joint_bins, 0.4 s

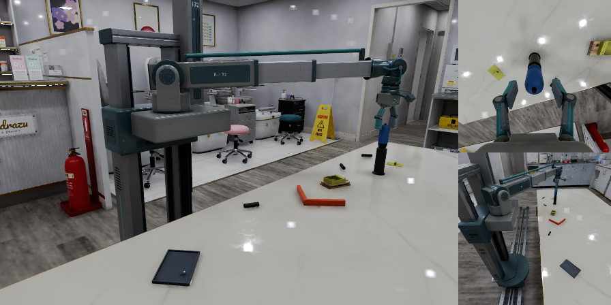R joints -51 92 194 199 0 -92 71, 583 666 205, 0 0 -100, -33 -94 0, 64. Torso joints 671. Base. Camera 1033 -630 425, -70 66 -27, 69 73 0

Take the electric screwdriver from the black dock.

128 117 128 128 128 139 128 170 128 128 128 128
